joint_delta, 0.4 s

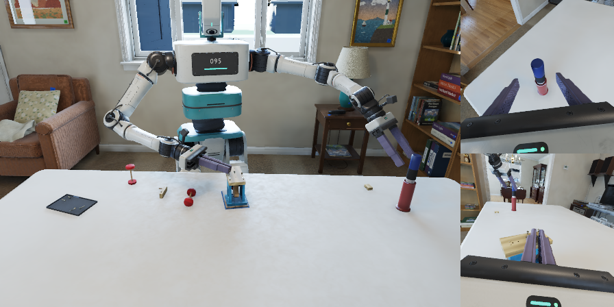R joints 19 42 -50 102 -59 7 -79, 521 -41 131, 62 77 -15, 78 -62 -2, 6. L joints 76 54 -80 62 -129 51 -131, 700 552 187, 62 35 -71, 48 -88 -1, 89. Torso joints 381. Base. Camera 1511 -280 642, -89 22 -40, 24 97 0

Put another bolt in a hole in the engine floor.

R492493509494500507492494 L500499500499500500500500 B500500500
